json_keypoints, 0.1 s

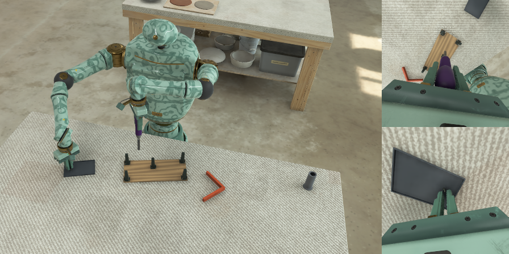R 594 -318 19, 0 0 -100, 86 -51 0, 8. L 522 14 310, 1 -1 -100, -82 -57 0, 35. Base. Camera 1794 445 1441, -76 -12 -65, -21 98 7
{"right": {"points": [594.9, -318.0, 139.1, 582.1, -310.7, 19.2, 606.6, -325.3, 19.0]}, "left": {"points": [521.4, 15.3, 430.0, 499.4, -1.7, 310.0, 544.6, 29.7, 309.9]}, "base": [0.0, 0.0, 0.000]}

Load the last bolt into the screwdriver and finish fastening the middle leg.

{"right": {"points": [595.2, -318.0, 134.9, 582.3, -310.6, 14.9, 607.4, -325.5, 14.9]}, "left": {"points": [521.1, 15.4, 431.0, 503.2, 1.2, 311.1, 540.2, 27.0, 311.0]}, "base": [-0.1, 0.0, 0.000]}
